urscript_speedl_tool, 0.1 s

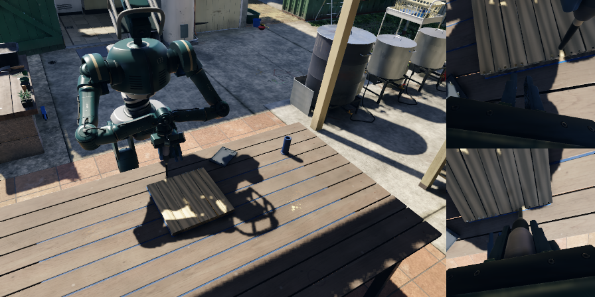R -202 934 1133, 0 100 -1, -87 0 -49, 34. L -155 1018 1221, 32 83 -45, -95 30 -12, 14. Base. Camera 1104, 4 61 79, 100 -6 0

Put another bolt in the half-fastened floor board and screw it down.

speedl(in_tool([-0.006, -0.037, 0.013, 0.00, 0.00, 0.00]), a=5) # right
rq_move(199) # right
speedl(in_tool([-0.146, -0.141, 0.012, 0.28, -0.11, 1.54]), a=5) # left
rq_move(224) # left
set_base([0.000, 0.000, 0.00])
